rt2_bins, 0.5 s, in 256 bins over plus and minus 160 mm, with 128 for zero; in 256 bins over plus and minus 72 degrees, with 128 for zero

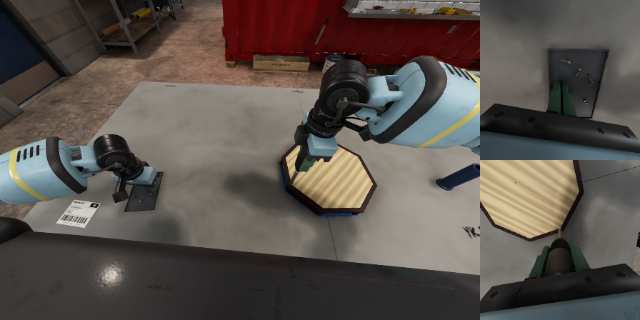R 459 -145 178, 1 -1 -100, -100 0 -1, 36. L 408 341 15, 0 0 -100, 5 100 0, 2. Base. Head 5 54. Camera 189 6 535, 59 5 -81, 9 -100 0

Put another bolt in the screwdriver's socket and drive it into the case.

0 129 128 127 128 128 128 255 128 128 128 128 128 128 255 128 128 128 128 128
